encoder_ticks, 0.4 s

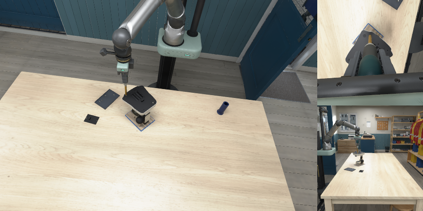R joints 19 37 -10 73 6 71 -122, 593 -254 1113, 0 0 -100, -100 -6 0, 34. Torso joints 590. Base. Camera 1215 -108 1788, -57 4 -82, -6 99 9
2260,2469,1936,2879,2121,2851,660,34,590,0,0,2048

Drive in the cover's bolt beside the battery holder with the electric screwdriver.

2254,2471,1925,2881,2128,2849,655,24,583,0,0,2048
